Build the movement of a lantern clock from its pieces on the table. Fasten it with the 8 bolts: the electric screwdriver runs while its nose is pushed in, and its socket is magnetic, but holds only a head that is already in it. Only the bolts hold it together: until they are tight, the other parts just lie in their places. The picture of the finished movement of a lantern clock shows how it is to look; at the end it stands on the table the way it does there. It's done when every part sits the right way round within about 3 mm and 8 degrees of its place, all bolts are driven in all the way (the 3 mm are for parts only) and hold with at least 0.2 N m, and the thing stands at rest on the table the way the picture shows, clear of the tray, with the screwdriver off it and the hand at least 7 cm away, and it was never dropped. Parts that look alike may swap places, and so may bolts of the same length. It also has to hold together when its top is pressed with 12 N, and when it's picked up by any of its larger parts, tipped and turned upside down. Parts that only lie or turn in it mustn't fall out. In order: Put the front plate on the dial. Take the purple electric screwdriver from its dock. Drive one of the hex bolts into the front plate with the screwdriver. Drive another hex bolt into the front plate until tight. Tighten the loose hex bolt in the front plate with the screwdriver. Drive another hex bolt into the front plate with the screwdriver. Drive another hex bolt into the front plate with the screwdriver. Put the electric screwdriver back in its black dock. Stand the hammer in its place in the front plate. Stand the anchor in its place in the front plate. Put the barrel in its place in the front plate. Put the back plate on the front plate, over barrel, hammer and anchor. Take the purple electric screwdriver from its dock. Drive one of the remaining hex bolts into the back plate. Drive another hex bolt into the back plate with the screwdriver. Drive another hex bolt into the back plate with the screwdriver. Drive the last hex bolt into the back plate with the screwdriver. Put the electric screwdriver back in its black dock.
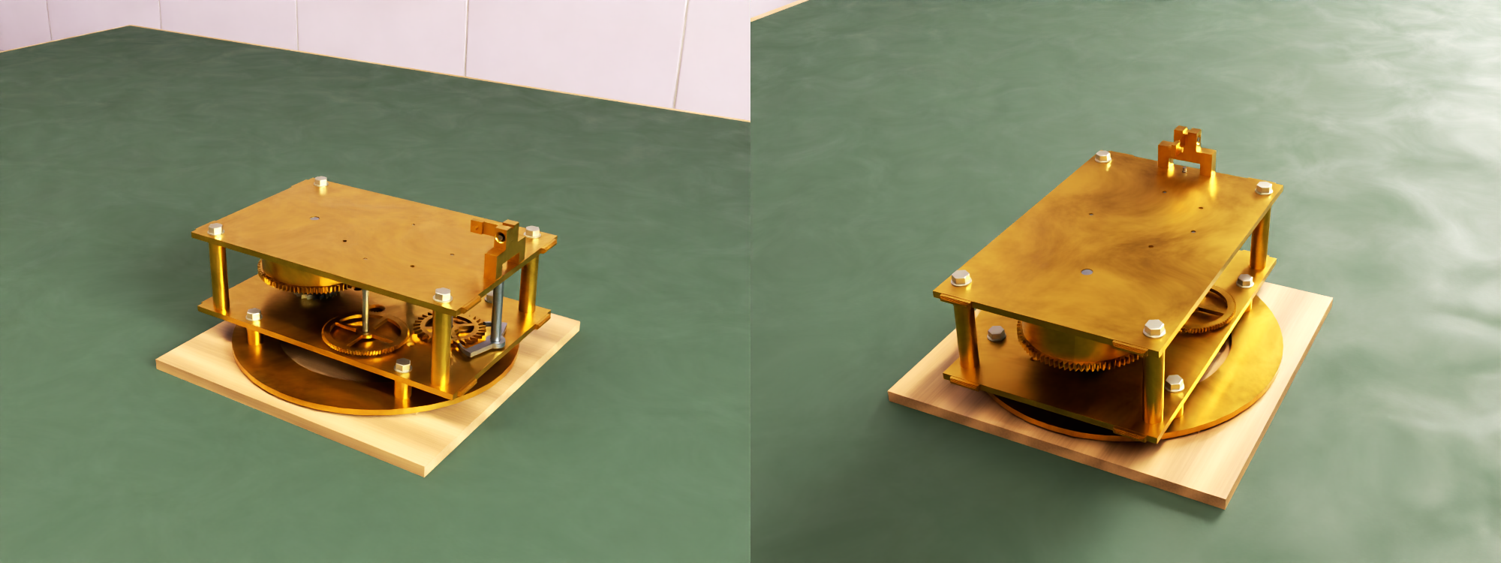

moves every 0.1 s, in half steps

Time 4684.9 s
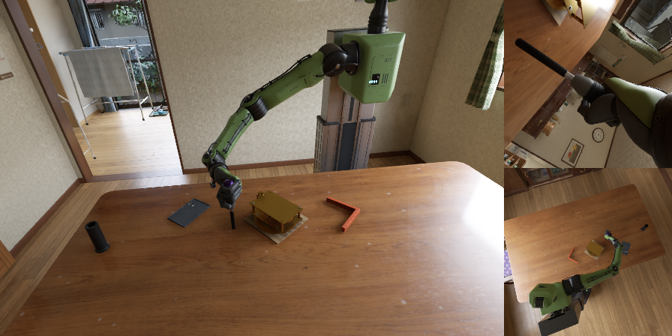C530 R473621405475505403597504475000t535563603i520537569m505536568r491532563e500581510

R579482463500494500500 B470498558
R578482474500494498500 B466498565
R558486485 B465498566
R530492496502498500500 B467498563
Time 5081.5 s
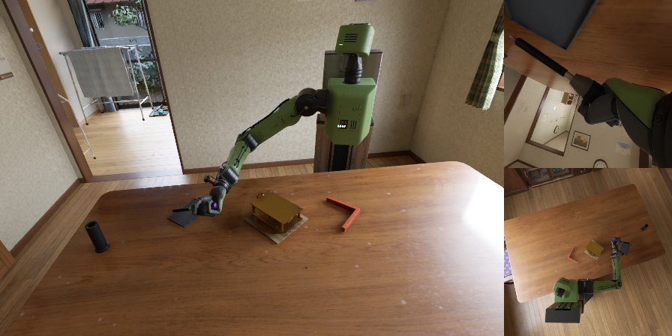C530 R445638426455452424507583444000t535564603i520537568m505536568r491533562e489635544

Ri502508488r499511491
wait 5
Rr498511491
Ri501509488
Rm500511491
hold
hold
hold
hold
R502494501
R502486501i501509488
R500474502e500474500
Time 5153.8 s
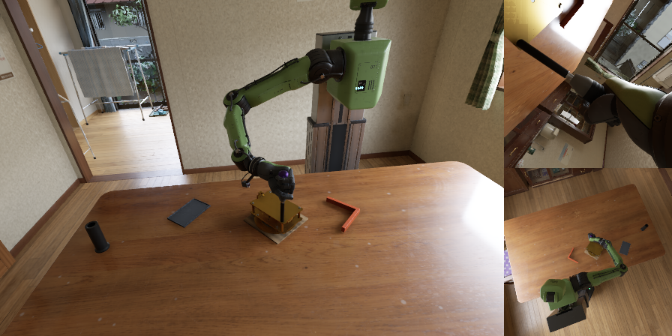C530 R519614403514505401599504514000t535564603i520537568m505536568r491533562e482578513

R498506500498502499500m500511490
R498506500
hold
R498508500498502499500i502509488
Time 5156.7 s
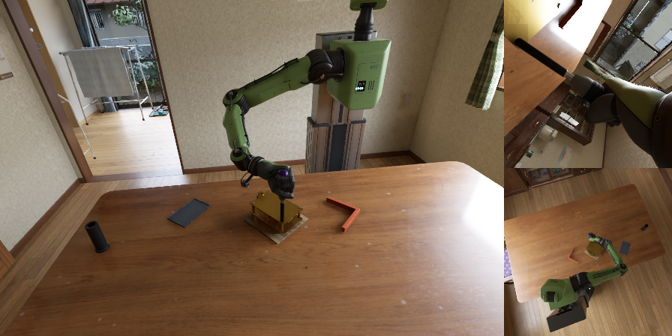C530 R519613403516505401599503517000t535564603i520537568m505536568r491533562e482577512

R500490502498496499500
R504484501498494500500
R507474502498490500500
R507466502500486500500
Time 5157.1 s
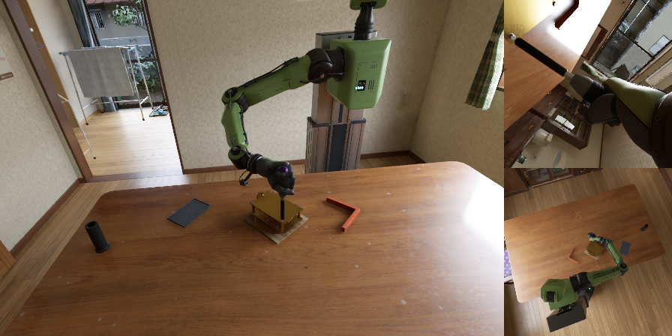C530 R520609404522503402597503522000t535564603i520537568m506536568r491533562e481575512

R506466500500486500500
R504472501500488500500
R504484501
R502492501502498500500
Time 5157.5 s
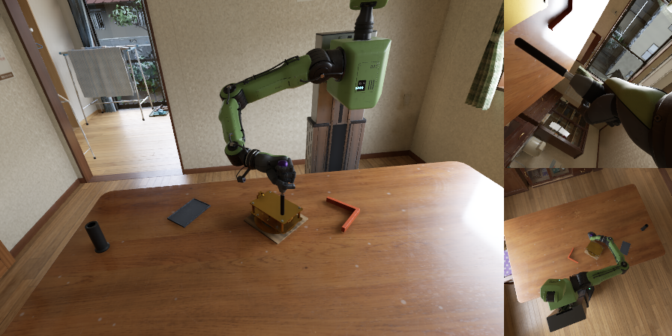C530 R521605404529503404596503529000t535564603i520537568m506536568r491533562e480571509

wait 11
Rr498511491
hold
Ri500509489
hold
hold
Rr499511491
hold
Ri501509489
Rm499511491
hold
hold
Rm500511491
Ri502509489
hold
Rr499511491
hold
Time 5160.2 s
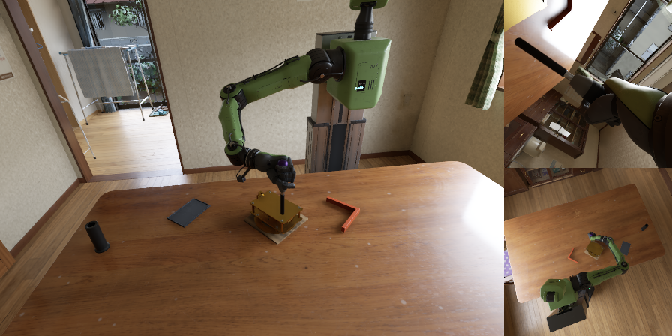C530 R521605404529503404596503529000t535564603i520537568m506536568r491533562e480570509

Rm500511491
hold
hold
hold
hold
hold
hold
hold
hold
Ri501509488
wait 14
Rm501511491
hold
hold
Rm500511491
hold
hold
hold
hold
Rm499511491
hold
hold
hold
hold
Ri500509489
hold
hold
hold
hold
Ri501509488
Rm500511491
hold
hold
hold
Ri502509488
hold
hold
hold
hold
hold
hold
hold
hold
hold
hold
hold
hold
Ri501509489m501511492
hold
hold
Rm500511491
hold
hold
hold
hold
Rm499511491
hold
hold
hold
hold
hold
hold
hold
hold
hold
hold
hold
Rm500511491
Ri500509488
hold
hold
Ri501509488
hold
hold
hold
hold
hold
hold
hold
hold
Ri502509488
hold
hold
hold
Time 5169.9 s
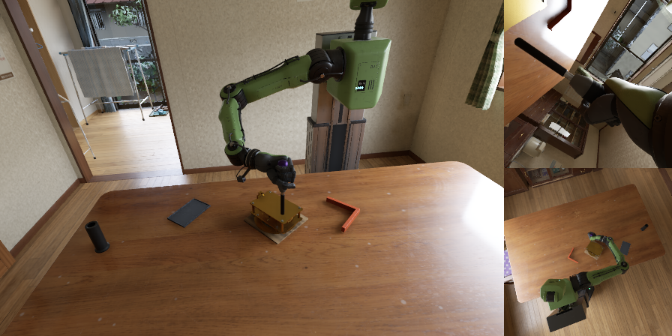C530 R521605404529503404596503529000t535564603i519537568m505536568r491533562e480570509

hold
hold
hold
hold
hold
hold
Ri501509488
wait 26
Ri500509489
hold
hold
hold
hold
Ri501509488
hold
hold
hold
hold
Ri502509489
hold
hold
hold
hold
hold
hold
hold
hold
hold
hold
hold
Ri501509488
hold
hold
hold
hold
hold
hold
Rm501511492
hold
hold
Rm500511491
hold
hold
hold
Rm499511491
hold
hold
hold
hold
hold
hold
hold
hold
hold
hold
hold
hold
hold
Ri500509489
hold
hold
hold
Rm500511491
Ri501509488
hold
hold
hold
Ri502509489
hold
hold
hold
hold
hold
hold
hold
hold
hold
hold
hold
Ri501509488
hold
hold
hold
hold
Rm501511492
hold
hold
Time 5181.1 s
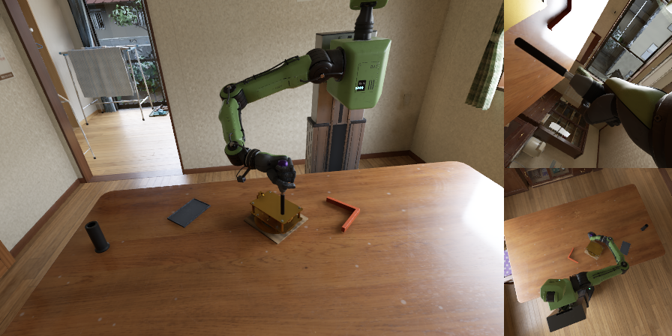C530 R521605404529503404596503529000t535564603i520537568m506536568r491533562e480570509

Rm500511491
hold
hold
hold
Rm499511491
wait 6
R495498497
R486498495502502501500
R471496491
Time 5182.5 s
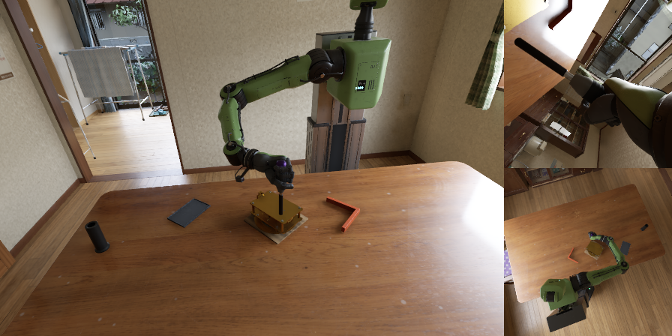C530 R519605403528504404596503528000t535564603i520537568m505536568r491533562e480570509

R456494489502504501500
R436490485502506501500
R421484483500508502500
R409482484500510502500
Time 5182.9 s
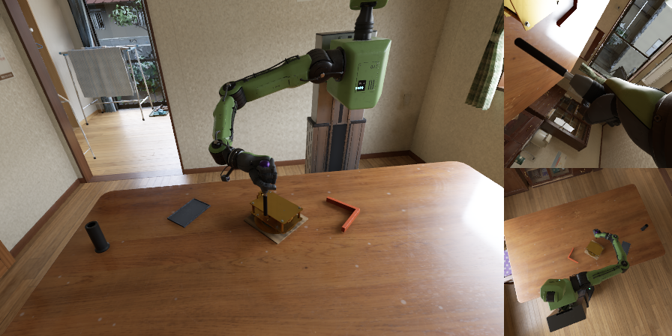C530 R504602400524504403597504524000t535564603i520537568m505536568r491533562e480568507

R404482488502512501500
R402482490502516501500
R405480491500518500500
R409480492500520500500
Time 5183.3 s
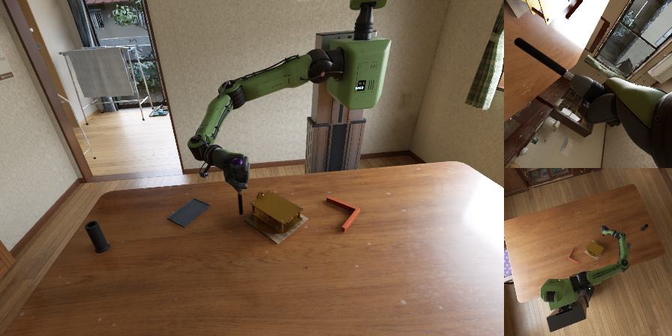C530 R483598398513505401599504513000t535564603i520537568m505536568r491533562e479567505

R410480496500520500500
R409478499500522502500
R407476501500522500500
R412474504500522500500i500509489
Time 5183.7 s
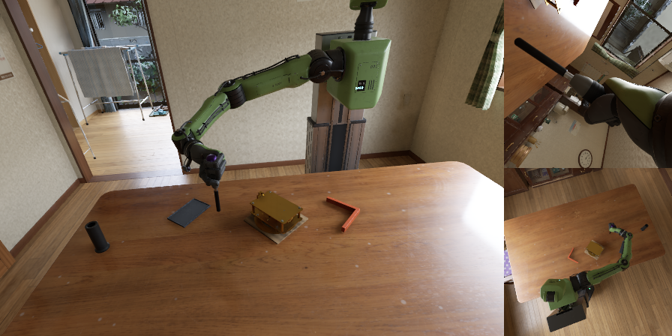C530 R464594399498505400600504498000t535564603i520537568m505536568r491533562e479566504

R421476506500522498500m500511492
R435480504500518498500
R450486505500516498500
R464490505500512500500
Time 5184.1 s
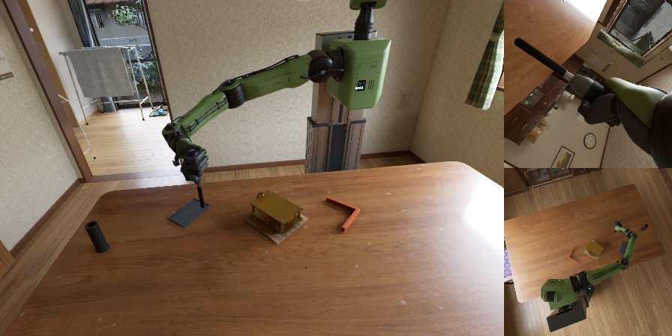C530 R450591400486504401599503486000t535564603i519537568m505536568r491533562e479565503

R478494504i501509489
R490496501500504500500
hold
hold
hold
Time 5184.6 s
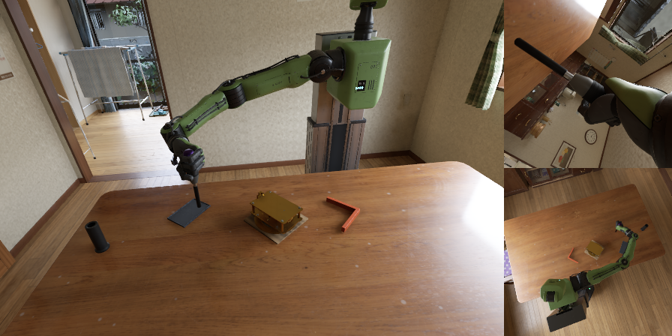C530 R448590400483504401599503484000t535564603i520537568m506536568r491533562e479565503

Ri502509489
Rm501511491
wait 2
Rm500511491
R506498499 B500500507
R521496486502498500500 B500500519
R546494470502496500500 B500500535
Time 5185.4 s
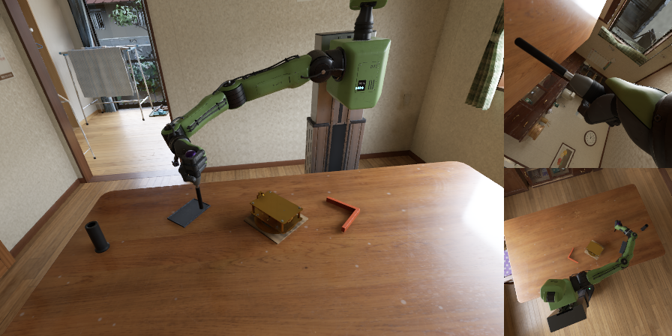C530 R452590396486504401599503486000t535564603i520537568m506536568r491533562e480565500

R568492460500494502500m499511491 B500500549
R579492463500492502500 B500500560
R574490473500494500500 B500500568
R560490485502494500500i501509488 B500500573
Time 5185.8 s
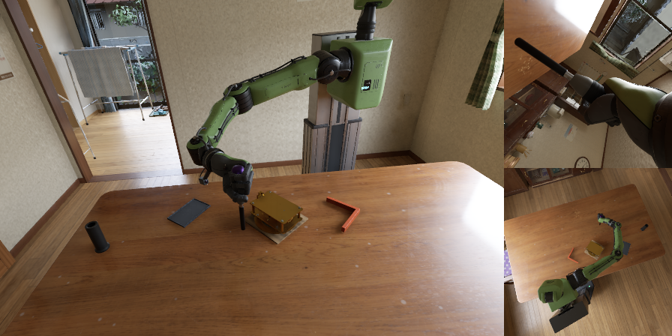C530 R493589368507503400600504507000t535564603i520537568m505536568r491533562e488565481

R544492495 B500500576
R529496499r498510491 B500500575
B500500571
R492500502 B500500563
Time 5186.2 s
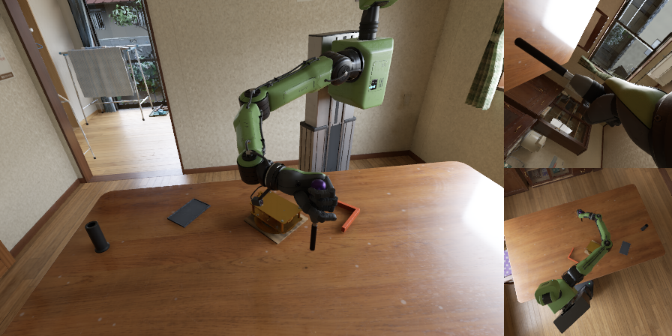C530 R538588348530504405595503530000t535564603i520537568m505536568r490533561e502564457

R469500502500502500500 B500500553
R451502500500504500500 B500500540
R435504498502504500500 B500500526
R423506497502506500500 B499500511
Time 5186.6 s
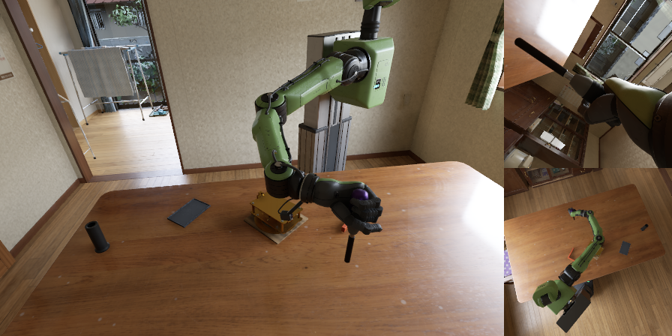C530 R553589341540504408592503540000t535564603i520537568m505536567r490533561e513565445

R421504500502506500500 B495500507
R445502502500504500500m500511492 B486500514
R495496503 B474499527
R540492504500498500500r499511492 B463499538
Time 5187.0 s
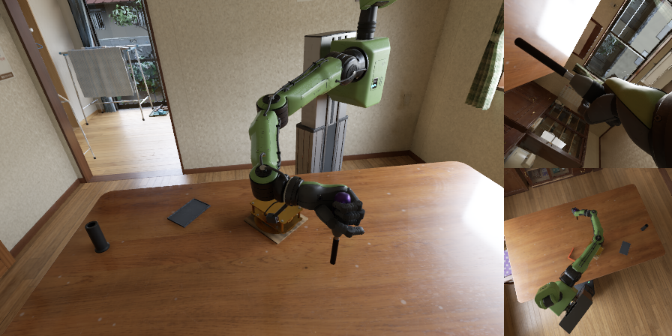C530 R548590342541504409591503541000t535564603i520537568m505536568r490533561e514565446

R562488507500496500500 B455498547
R559490512500496502500 B447497555
R557492514500494502500 B440497564
R548494517i501509489 B434496567
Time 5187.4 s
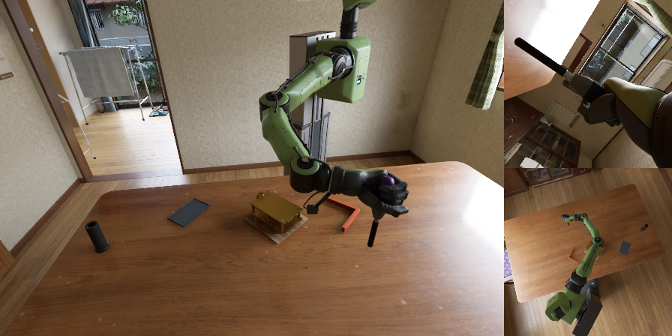C530 R578589356558504418582504558000t535564603i520537568m505536568r491533562e515564449

R536494518500496500500 B431496572
R527494516 B430495574
R517496510502498500500 B431495573
Rm500511492 B432495570
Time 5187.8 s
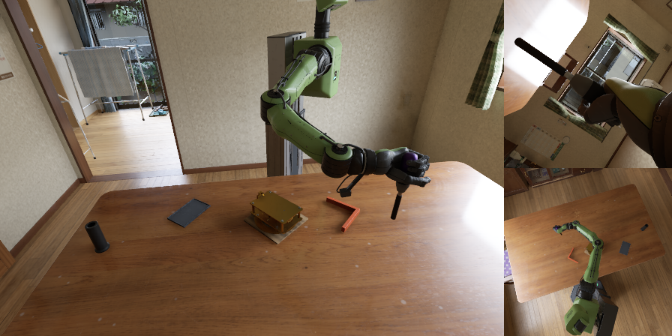C530 R604588381575503434566503575000t535564603i520537568m505536568r491533561e516564455

R495500495 B436496565
R483500490 B441496560
R477502483500502502500 B448497554
R475502475500504502500 B457498544
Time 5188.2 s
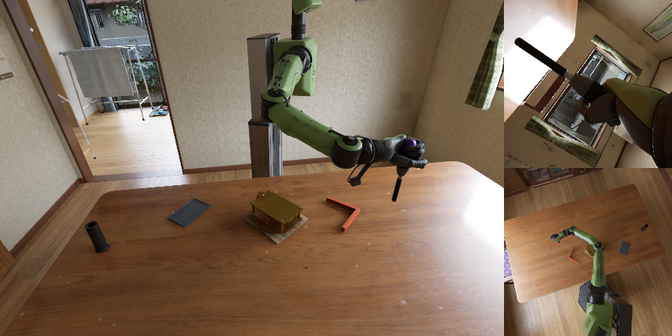C530 R613588400586503449551503586000t535564603i520537568m506536568r491533561e516565459

R467506467500504502500 B466498534
R459508461500504502500 B476499525
R456504458502506501500 B487499513
R449504455502506500500 B496499501
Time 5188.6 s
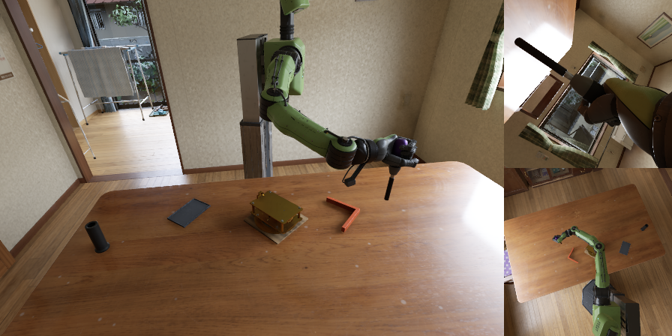C530 R608589402588504452548503588000t535564603i520537568m506536568r491533561e516565461

R446506458500506500500r499510491 B500499493
R449504463500506502500 B501499486
R451500471500506502500 B501499478
R450500476500506500500 B500499469
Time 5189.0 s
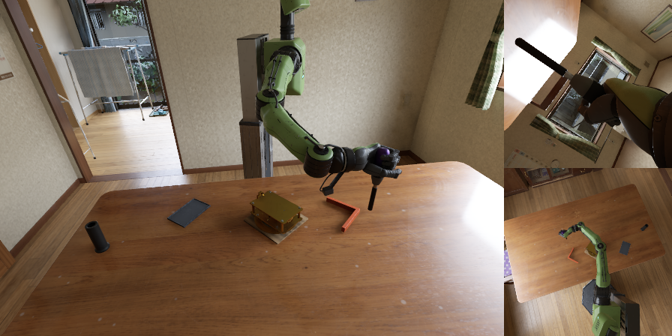C530 R590590391584504446554503584000t535564603i520537568m506536567r491533561e511566462

R446500477500506500500 B500499460
R445500479500506500500 B500499453
R446500483500506500500 B500499446
R451500488500506502500 B500499440
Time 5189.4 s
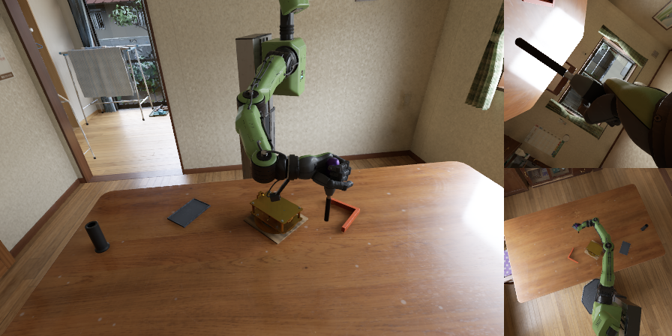C530 R551591381573503432568503573000t535564603i520537568m506536567r491533561e494566466

R452498492500506502500i500509489 B500499434
R455498495500506500500 B500499429
R461498500502506500500 B499499424
R466498503 B499499420
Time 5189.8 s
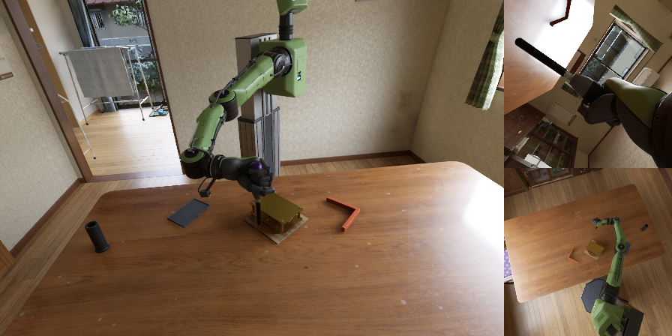C530 R499591381555504417583502555000t535564603i519537568m506536567r491533561e471567475

R469498506500504500500i501509489 B499499417
R473498507500504500500 B500499415
R483498506500504502500 B500499414
R491498504 B499499415
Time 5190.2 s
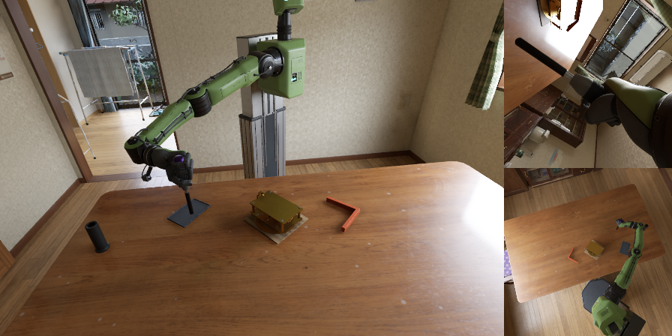C530 R444591396531504405595502531000t535564603i520537568m506536567r491533561e445566493

R497498503r499511492 B499499415
B499499415
B499499417
R507498494 B499499420
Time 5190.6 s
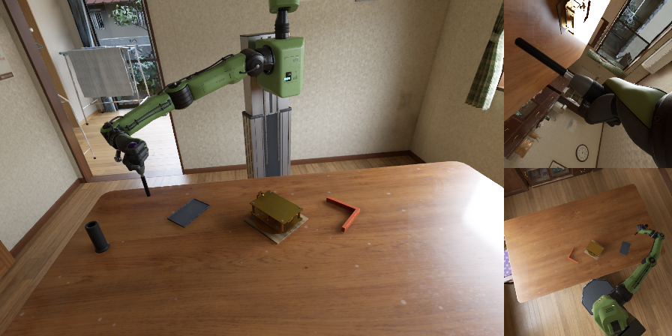C530 R399591423506504400600503506000t535564603i520537568m506536567r491533561e424566516

R514496490500498500500 B499499423
R517496487 B499499428
R522498482502496500500 B499499434
R525498477502496500500 B499499439
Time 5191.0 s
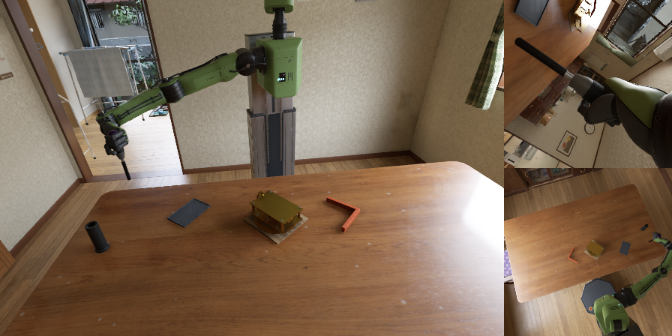C530 R370591451486504401599502486000t535564603i520537568m506536567r491533561e411566540

R528496474502496500500 B499499445
R530496472500494500500 B499499452
R531496469 B499499460
R534498462502494500500i502509490m499511493 B499499467
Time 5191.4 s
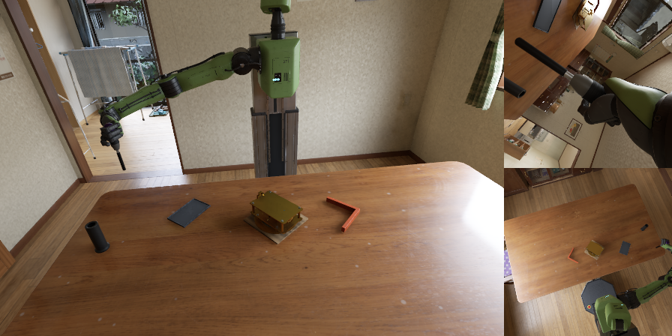C530 R357591469475503403597502475000t535564603i520537568m506536567r491533561e406566557

R537496459502494501500 B499498475
R538496461502494501500 B499498483
R540492461
R542496462502496500500 B504498498
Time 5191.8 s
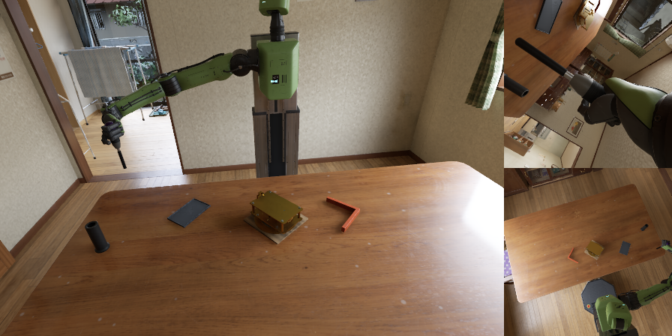C530 R358591470473504404596503473000t535564603i520537568m505536568r491534561e404565564

R537496468 B515498500
R525500477502496500500i501509489 B528499503
R521498476m500511492 B541499511
R527500470502496500500r498510492 B552500513
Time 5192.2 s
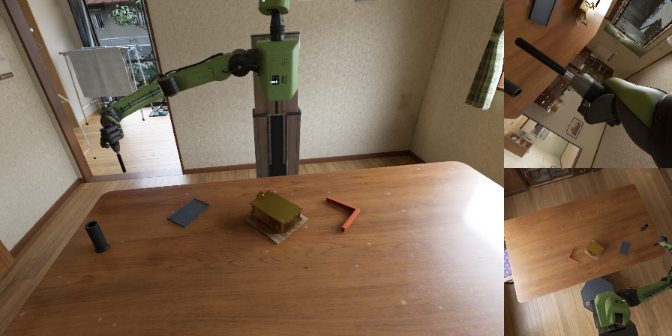C530 R362590458474504403597503474000t535564603i520537568m505536568r491534561e403565557

R523498478 B560501512
R514496490 B564501512
R502498500 B565501509
R495500505 B563501507
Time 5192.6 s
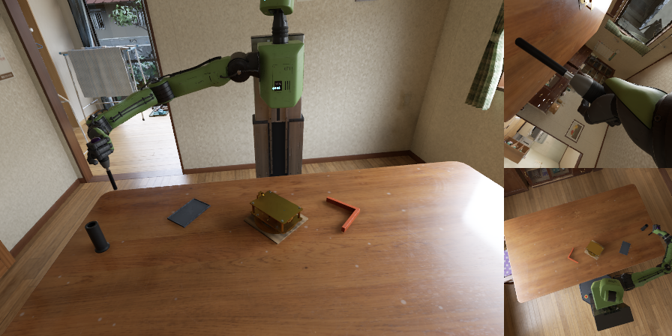C530 R366590427476504403597503476000t535564603i520537568m505536567r490533561e403565529

R496500507 B558502507
R499498504 B550502507
R500496506 B539502505
R495496512 B527502502
